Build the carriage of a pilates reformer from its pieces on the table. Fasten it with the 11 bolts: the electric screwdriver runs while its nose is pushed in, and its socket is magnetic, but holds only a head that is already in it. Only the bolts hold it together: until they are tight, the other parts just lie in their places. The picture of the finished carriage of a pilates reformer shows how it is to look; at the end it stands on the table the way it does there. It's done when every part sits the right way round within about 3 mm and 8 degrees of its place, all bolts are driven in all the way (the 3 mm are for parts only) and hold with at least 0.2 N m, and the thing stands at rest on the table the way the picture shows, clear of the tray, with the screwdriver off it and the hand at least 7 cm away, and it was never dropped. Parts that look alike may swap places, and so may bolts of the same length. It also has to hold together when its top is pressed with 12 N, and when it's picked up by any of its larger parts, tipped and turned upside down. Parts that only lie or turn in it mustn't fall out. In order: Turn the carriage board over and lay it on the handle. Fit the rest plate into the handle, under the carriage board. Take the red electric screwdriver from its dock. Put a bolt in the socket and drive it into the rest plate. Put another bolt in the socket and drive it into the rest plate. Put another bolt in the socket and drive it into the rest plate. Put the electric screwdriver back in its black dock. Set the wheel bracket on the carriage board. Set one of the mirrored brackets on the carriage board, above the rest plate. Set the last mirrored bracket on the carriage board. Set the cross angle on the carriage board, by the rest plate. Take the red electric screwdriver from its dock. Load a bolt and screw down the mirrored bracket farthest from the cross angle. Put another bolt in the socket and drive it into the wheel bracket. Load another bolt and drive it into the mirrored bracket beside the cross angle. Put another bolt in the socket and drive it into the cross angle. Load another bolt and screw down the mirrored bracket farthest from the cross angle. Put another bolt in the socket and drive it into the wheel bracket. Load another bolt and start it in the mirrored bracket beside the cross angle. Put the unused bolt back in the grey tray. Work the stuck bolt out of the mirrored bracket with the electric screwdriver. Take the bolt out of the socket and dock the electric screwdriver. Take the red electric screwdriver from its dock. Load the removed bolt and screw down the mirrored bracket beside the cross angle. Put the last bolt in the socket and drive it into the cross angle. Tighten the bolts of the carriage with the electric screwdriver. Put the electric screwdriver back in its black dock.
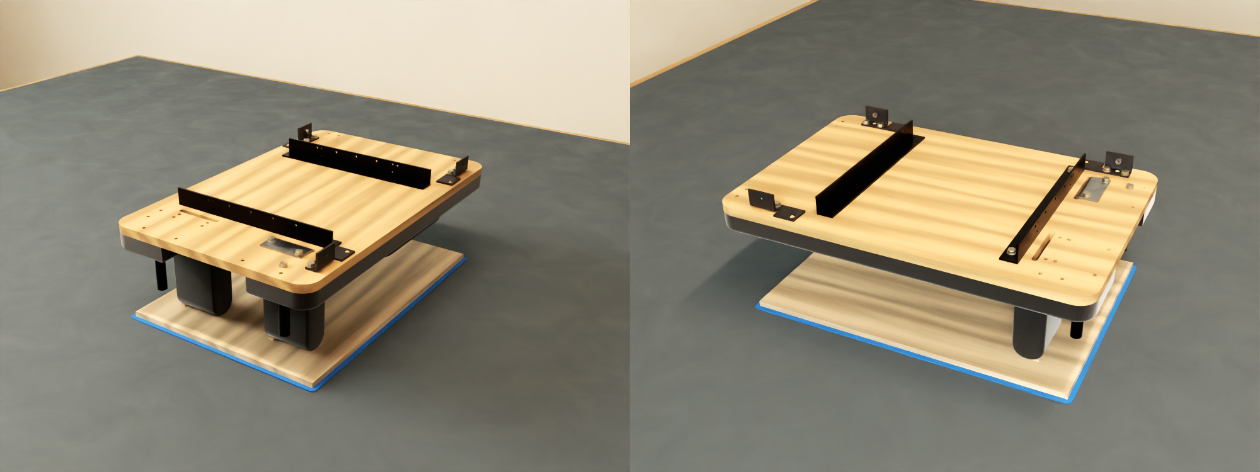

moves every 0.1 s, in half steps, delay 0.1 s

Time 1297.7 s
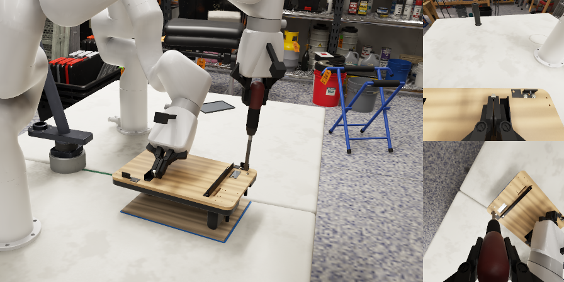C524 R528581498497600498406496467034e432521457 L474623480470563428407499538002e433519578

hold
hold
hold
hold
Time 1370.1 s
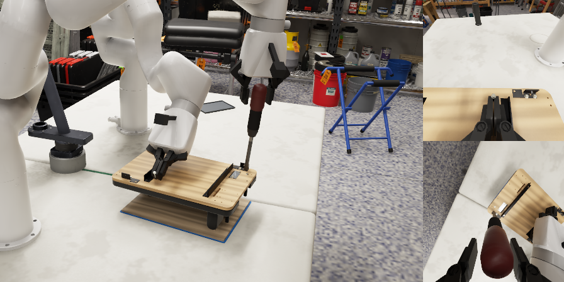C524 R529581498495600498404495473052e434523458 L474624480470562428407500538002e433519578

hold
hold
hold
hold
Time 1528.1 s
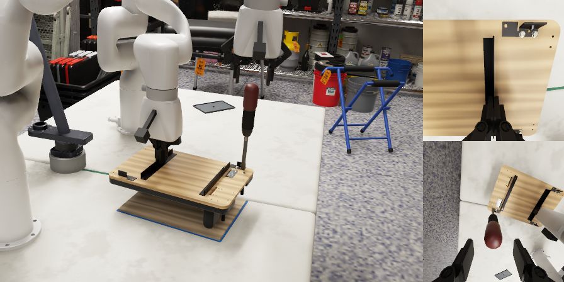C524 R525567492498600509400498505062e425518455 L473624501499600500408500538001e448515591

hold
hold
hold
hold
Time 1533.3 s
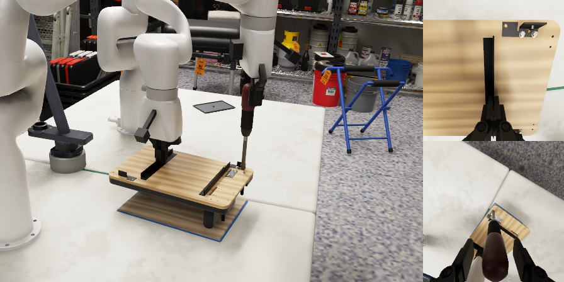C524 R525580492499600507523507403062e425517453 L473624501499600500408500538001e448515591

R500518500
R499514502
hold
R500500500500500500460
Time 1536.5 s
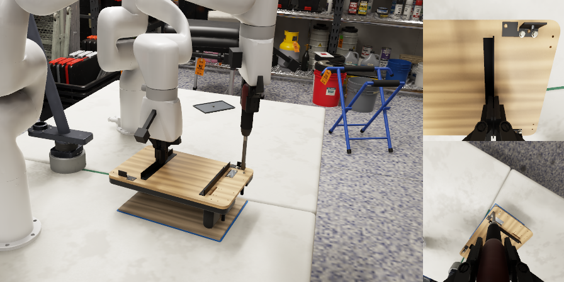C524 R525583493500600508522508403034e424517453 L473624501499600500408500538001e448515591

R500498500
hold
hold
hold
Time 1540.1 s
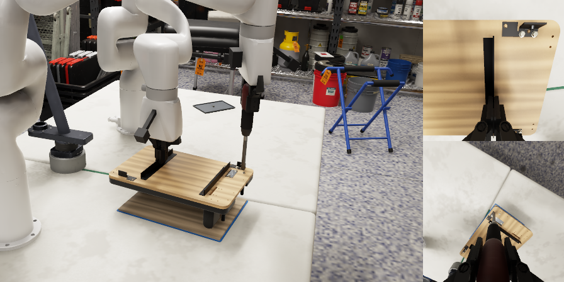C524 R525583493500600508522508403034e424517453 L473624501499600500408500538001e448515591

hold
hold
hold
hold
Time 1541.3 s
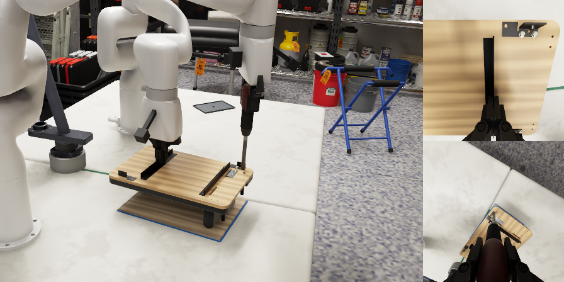C524 R525583493500600508522508403034e424517453 L473624501499600500408500538001e448515591

hold
hold
hold
hold
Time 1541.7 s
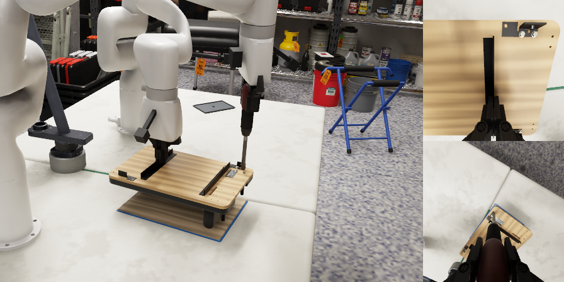C524 R525583493500600508522508403034e424517453 L473624501499600500408500538001e448515591

hold
hold
hold
hold
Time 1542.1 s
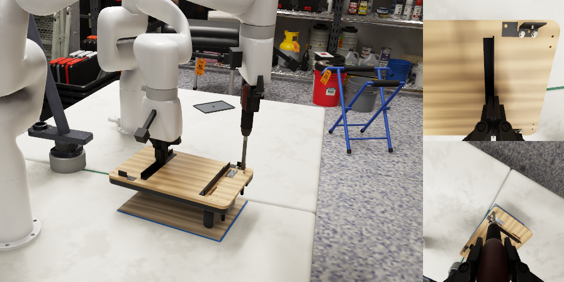C524 R525583493500600508523507403034e424517453 L473624501499600500408500538001e448515591

hold
hold
hold
hold
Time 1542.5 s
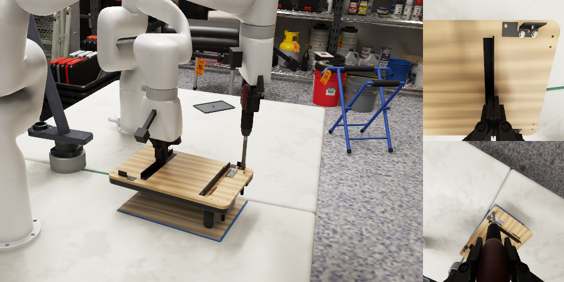C524 R525583493500600508522508403034e424517453 L473624501499600500408500538001e448515591

hold
hold
hold
hold
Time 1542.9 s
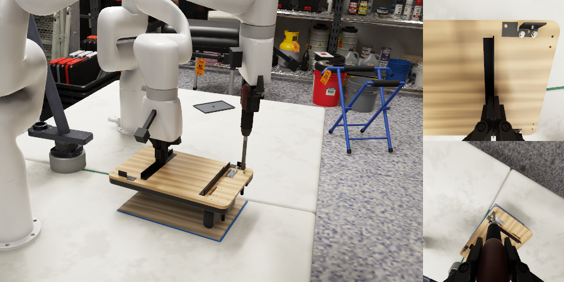C524 R525583493500600508522508403034e424517453 L473624501499600500408500538001e448515591

R499500502496500500500
R498500508496500500500 L500500500
R498500512494500499500
R497500517491498500500 L500500500
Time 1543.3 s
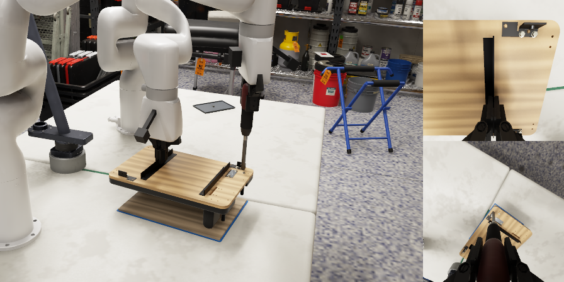C524 R525582494500600505522505403034e425517454 L473624501499600500408500538001e448515591

R498500515491500500500
hold
L500502500
hold
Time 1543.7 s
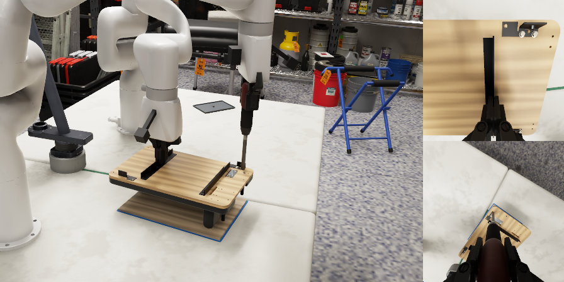C524 R525582495500600502522502402034e425518454 L473624501499600500408500538001e448515591

hold
hold
L500502500
hold
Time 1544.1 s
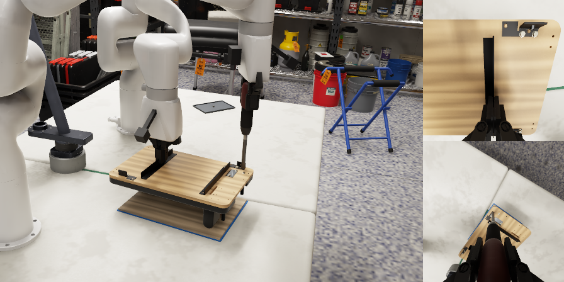C524 R525582495500600502522502402034e426518455 L473624501499600500408500538001e448515592

hold
hold
hold
hold
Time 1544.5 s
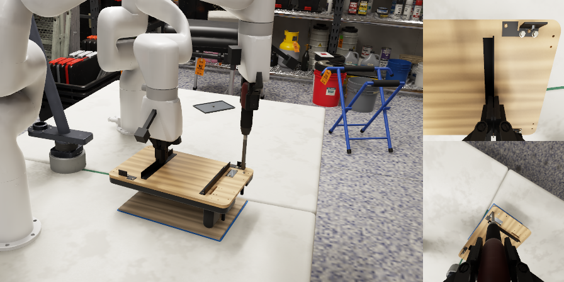C524 R525582495500600502522502402034e425518455 L473624501500600500408500538001e448515591

hold
hold
hold
hold
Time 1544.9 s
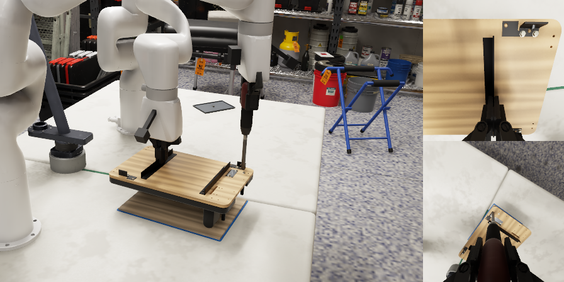C524 R525582495501600502522502402034e425518455 L473624501500600500407500538001e448515591

hold
hold
hold
hold
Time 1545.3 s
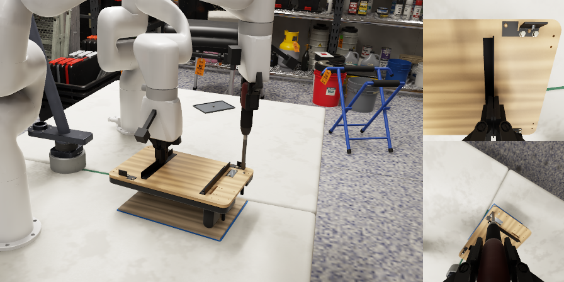C524 R525583495501600502522502402034e425518455 L473624501500600500407500538001e448515591

hold
R496500507497498501500
R496498511494498499500 L500502500
R495500518491498500500
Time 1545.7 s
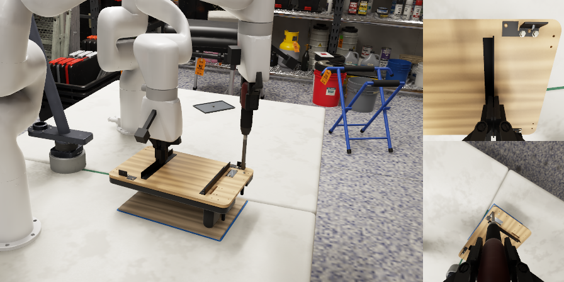C524 R525582496501600501522501403034e425518455 L473624501500600500407500538001e448515591

R495500520490500501500 L500504500
R496500519490500501500
hold
hold
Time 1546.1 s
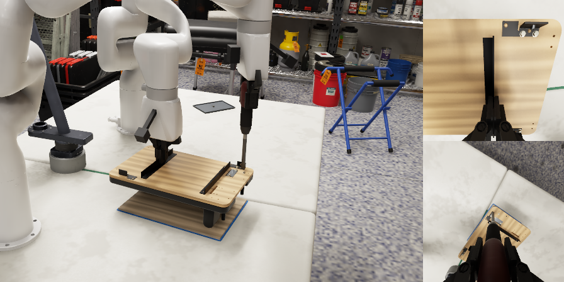C524 R525582497501600498522498402034e426518456 L473624501499600500407500538001e448514592

R495502513
hold
hold
hold
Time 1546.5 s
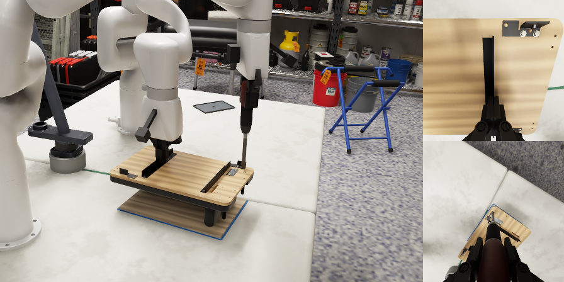C524 R525582498502600498522498402034e426518456 L474624501500600500407500537001e448514592

hold
hold
hold
hold
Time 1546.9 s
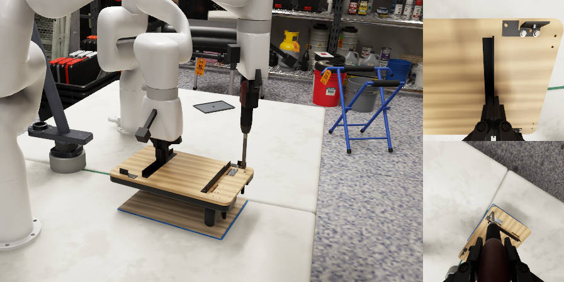C524 R525582498502600498522498402034e426518456 L474624501500600500407500537001e448514592

hold
hold
hold
hold
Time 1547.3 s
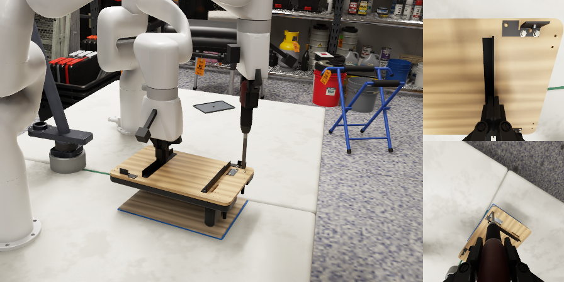C524 R525582498502600498522498402034e426518456 L474624501500600500407500537001e448514592

hold
hold
hold
hold
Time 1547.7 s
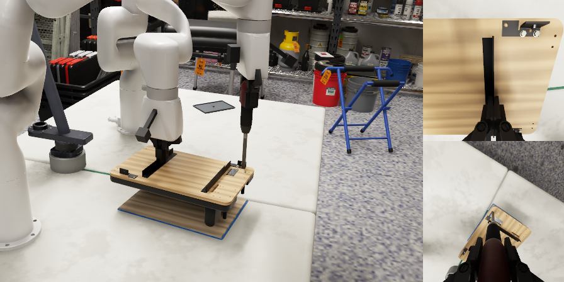C524 R525582498502600498522498402034e426518456 L474624501500600500407500537001e448514592

hold
hold
hold
hold
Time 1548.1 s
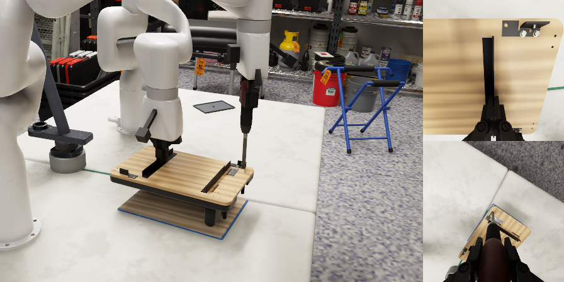C524 R525582498501600498522498402034e426518456 L474624501500600500407500537001e448515592

hold
hold
hold
hold
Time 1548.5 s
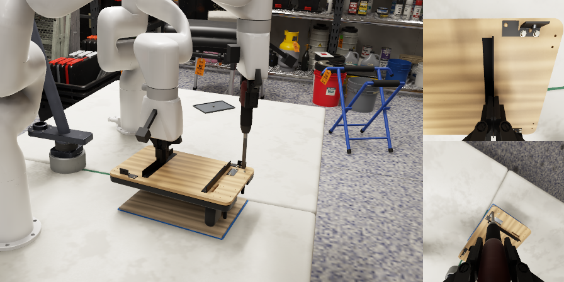C524 R525582498502600498522498402034e426518456 L474624501500600500407500537001e448514592

hold
hold
hold
hold
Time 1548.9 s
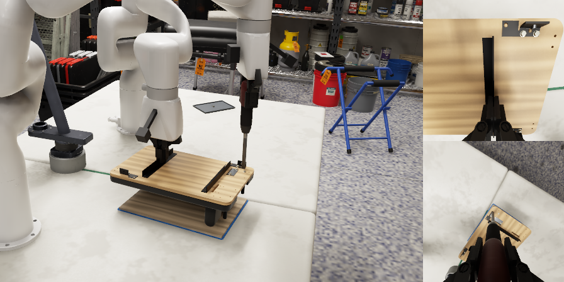C524 R525582498502600498522498402034e426518456 L474624501500600500407500537001e448514592

hold
hold
hold
hold
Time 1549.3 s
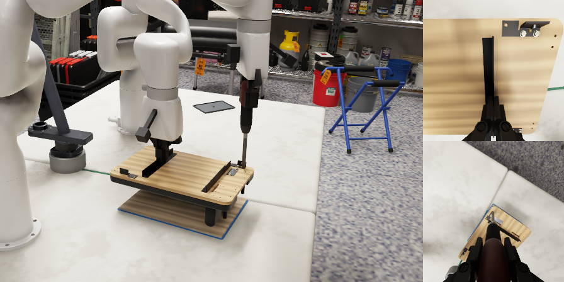C524 R525582498502600498522498402034e426518456 L474624501500600500407500537001e448514592

hold
hold
hold
hold
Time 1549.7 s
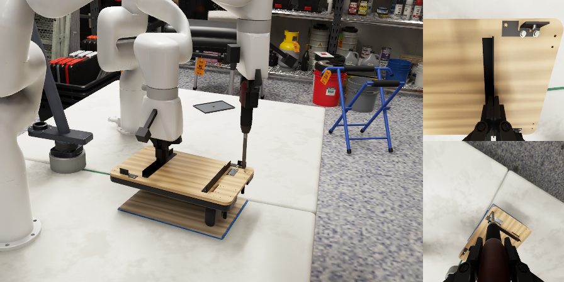C524 R525582498502600498522498402034e426518456 L474624501500600500407500537001e448514592

hold
hold
hold
hold
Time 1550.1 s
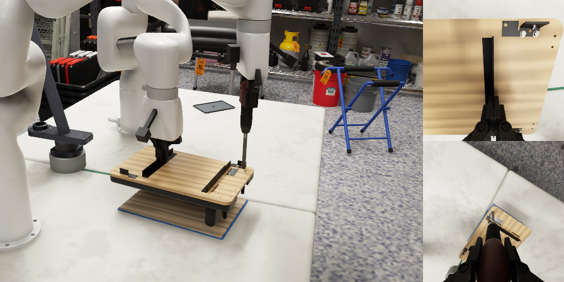C524 R525582498502600498522498402034e426518456 L474624501500600500407500537001e448514592

hold
hold
hold
hold
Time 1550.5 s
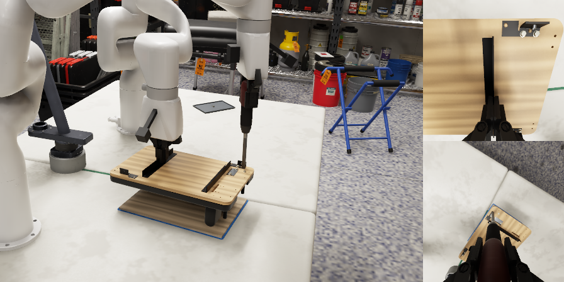C524 R525582498502600498522498402034e426518456 L474624501500600499407500537001e447514592

hold
hold
hold
hold
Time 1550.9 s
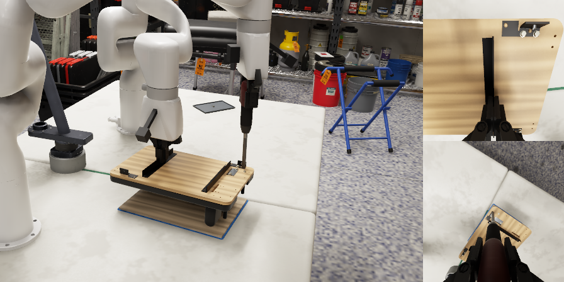C524 R525582498502600498522498402034e426518456 L474624501500600500407500537001e448514592

hold
hold
hold
hold
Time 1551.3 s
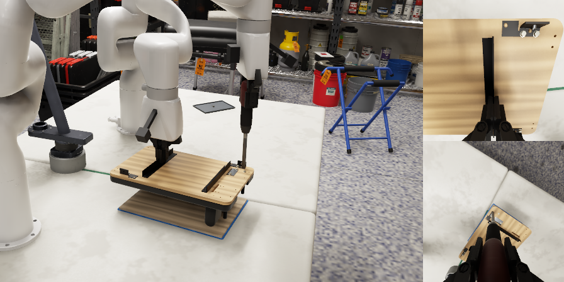C524 R525582498502600498522498402034e426518456 L474624501500600500407500537001e448515592

hold
hold
R495500504495498501500
R497500498499498502500
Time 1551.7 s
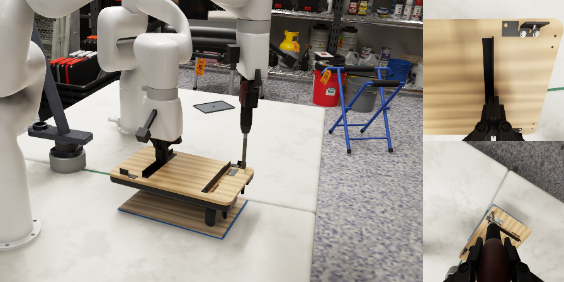C524 R525582498502600498522498403034e426518456 L474624501500600500407500537001e448515592

R498500492503500502500
R498500487503500502500 L497504501
R499500486506500501500 L499500502
R500500484508500502500
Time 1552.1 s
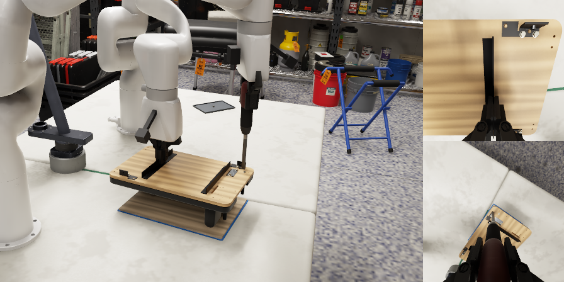C524 R525582495501600504522504403034e425517455 L473624501500600500407500538001e448515591

R501500482508500502500 L500498500
R500500488
hold
R501500498499500502500
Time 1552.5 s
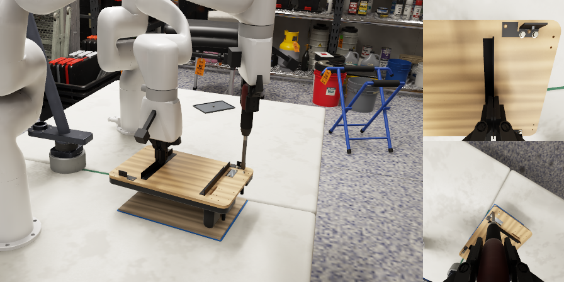C524 R525583493501600508523507403034e424517454 L473624501499600500407499538001e448515591

hold
hold
hold
hold
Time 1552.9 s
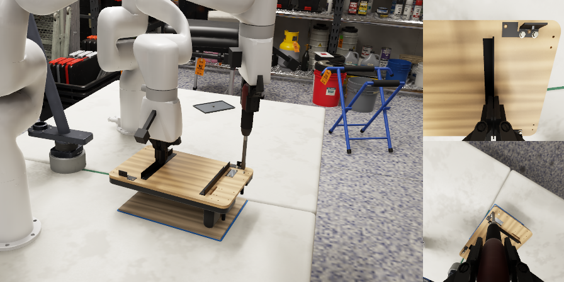C524 R525583493500600508523508403034e424517453 L473624501499600500407499538001e448515591

hold
hold
hold
hold
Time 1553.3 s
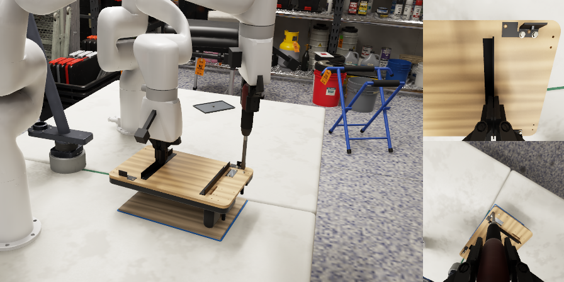C524 R525583493501600508523508403034e424517453 L473624501499600500407499538001e448515591

hold
hold
hold
R498500499
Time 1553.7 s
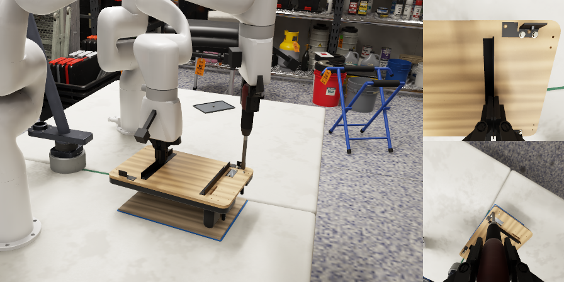C524 R525583493500600508523508403034e424517453 L473624501499600500407499538001e448515591

hold
hold
hold
hold
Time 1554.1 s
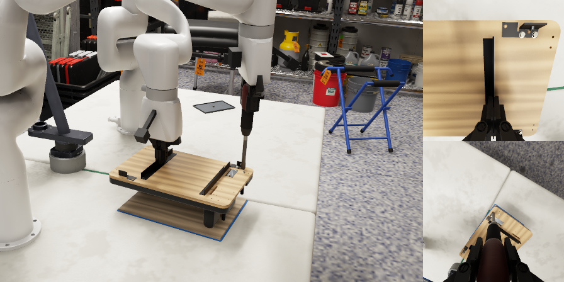C524 R525583493501600508523508403034e424517453 L473624501499600500407499538001e448515591

hold
hold
hold
hold
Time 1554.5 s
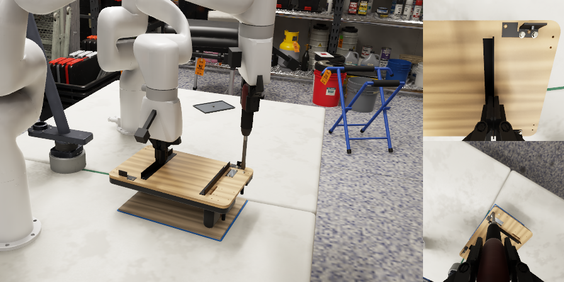C524 R525583493501600508523508403034e424517453 L473624501499600500407499538001e448515591

hold
hold
hold
hold
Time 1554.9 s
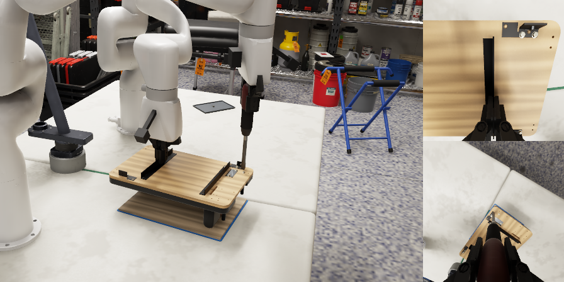C524 R525583493501600508523508403034e424517453 L473624501499600500407499538001e448515591

hold
hold
hold
hold
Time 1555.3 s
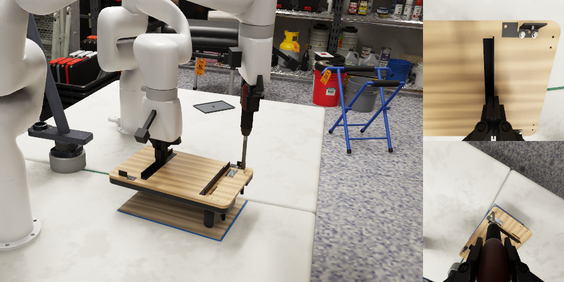C524 R525583493501600508522508403034e424517453 L473624501499600500407499538001e448515591

hold
hold
hold
hold
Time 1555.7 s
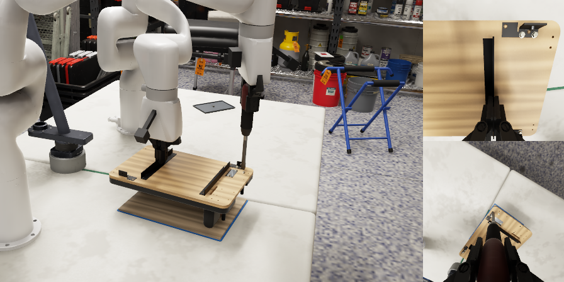C524 R525583493500600508523508403034e424517454 L473624501499600500407499538001e448515591

hold
hold
hold
hold
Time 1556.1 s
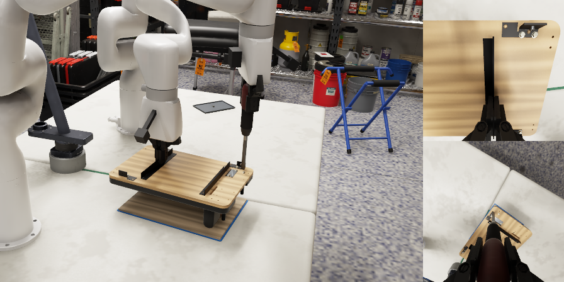C524 R525583493500600508523508403034e424517453 L473624501499600500407499538001e448515591

hold
hold
hold
hold
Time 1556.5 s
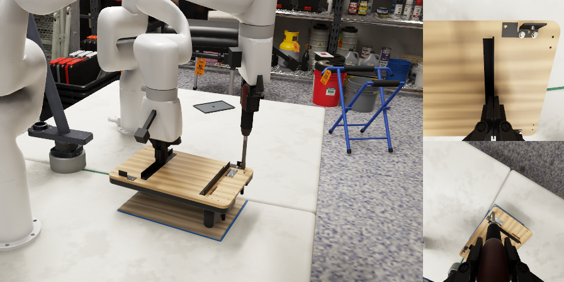C524 R525583493500600508523508403034e424517454 L473624501499600500407499538001e448515591

hold
hold
hold
hold
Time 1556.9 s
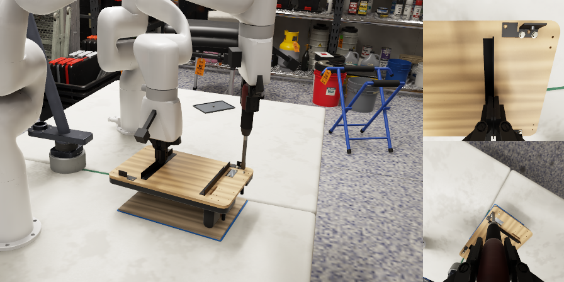C524 R525583493500600508523508403034e424517454 L473624501499600500407499538001e448515591

hold
hold
hold
hold
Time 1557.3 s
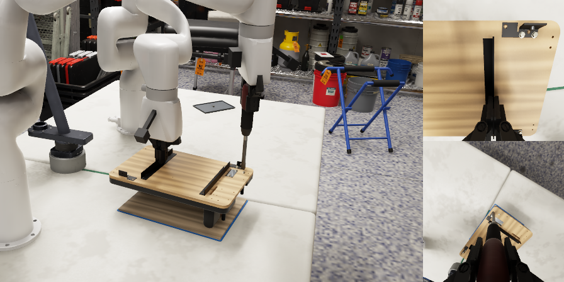C524 R525583493501600508523508403034e424517453 L473624501499600500407499538001e448515591

hold
hold
hold
hold
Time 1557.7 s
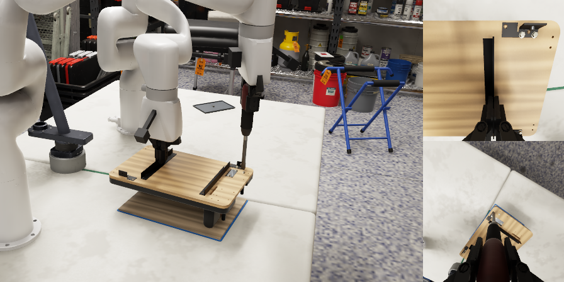C524 R525583493501600509523508403034e424517453 L473624501499600500407499538001e448515591

hold
hold
hold
hold
